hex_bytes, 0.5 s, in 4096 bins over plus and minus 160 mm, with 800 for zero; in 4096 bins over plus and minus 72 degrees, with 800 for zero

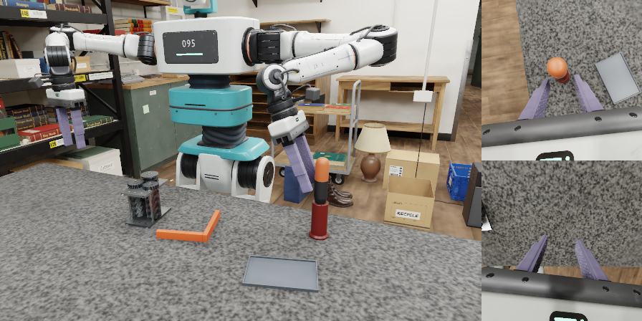R -530 274 1024, 0 100 0, -83 0 55, 60. L 157 313 749, 34 92 -18, -45 0 -89, 52. Base. Camera 451, -1 32 95, 100 3 0

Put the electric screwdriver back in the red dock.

8008008008008008008856618006DA80080080097F800800800
